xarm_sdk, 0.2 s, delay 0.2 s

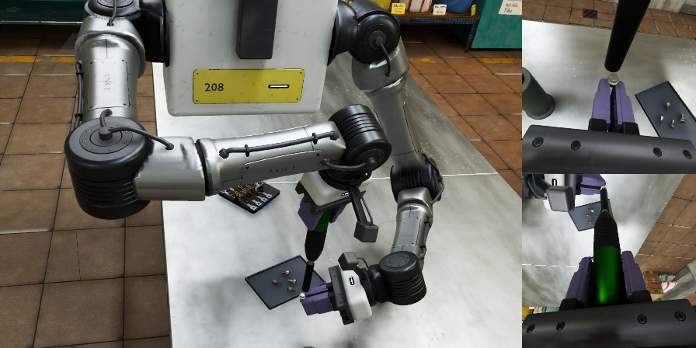R 360 70 317, -26 -10 -96, 35 -94 0, 31. L 362 86 104, -13 -90 -41, -99 14 0, 4. Base. Camera 992 -200 867, -79 21 -58, 20 98 9
right.set_servo_cartesian([360.4, 70.3, 317.3, 179.8, 16.0, 20.3])
right.set_gripper_position(283)
left.set_servo_cartesian([362.4, 86.0, 103.6, 179.7, -66.0, -97.8])
left.set_gripper_position(34)
base.move(0.0, 0.0, 0.0)

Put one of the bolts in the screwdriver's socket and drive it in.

right.set_servo_cartesian([357.8, 69.7, 313.6, 179.8, 16.0, 20.3])
right.set_gripper_position(0)
left.set_servo_cartesian([362.6, 85.9, 103.7, 179.7, -66.0, -97.9])
left.set_gripper_position(0)
base.move(0.1, 0.0, 0.0)
